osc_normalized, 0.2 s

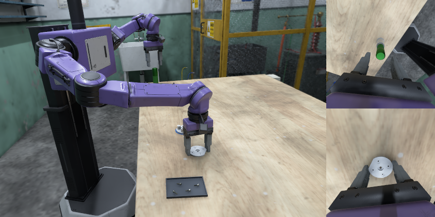R 618 -270 13, 0 0 -100, -89 -46 0, 65. L 334 213 227, 0 0 -100, -80 -60 0, 58. Camera 683 -969 469, -24 89 -38, 97 24 -5

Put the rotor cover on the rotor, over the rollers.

[-0.012, 0.025, 0.101, 0.000, 0.000, -0.113, -0.29, 0.000, 0.000, 0.000, 0.000, 0.000, 0.000, -0.23]
